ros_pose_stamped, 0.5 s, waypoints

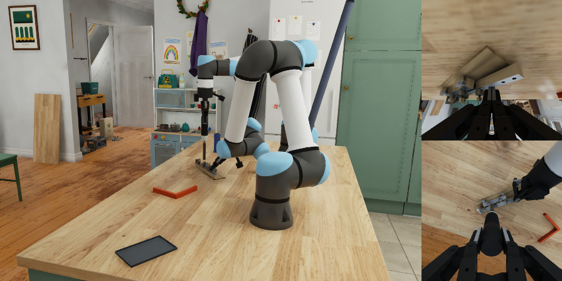R 453 -55 266, 1 0 -100, -38 93 -1, 33. L 380 33 52, 65 -2 -76, 3 100 0, 0. Camera -58 1540 522, 28 -94 -21, -96 -29 1
right_pose: {position: {x: 0.4532, y: -0.0548, z: 0.2659}, orientation: {x: -0.193, y: 0.981, z: -0.003, w: 0.006}}
right_gripper: {position: 0.0328}
left_pose: {position: {x: 0.3802, y: 0.0333, z: 0.0523}, orientation: {x: 0.014, y: 0.937, z: -0.004, w: 0.348}}
left_gripper: {position: 0.0000}

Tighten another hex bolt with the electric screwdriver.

right_pose: {position: {x: 0.4497, y: -0.0388, z: 0.2620}, orientation: {x: -0.196, y: 0.981, z: -0.002, w: 0.006}}
right_gripper: {position: 0.0233}
left_pose: {position: {x: 0.3802, y: 0.0333, z: 0.0514}, orientation: {x: 0.014, y: 0.938, z: -0.003, w: 0.346}}
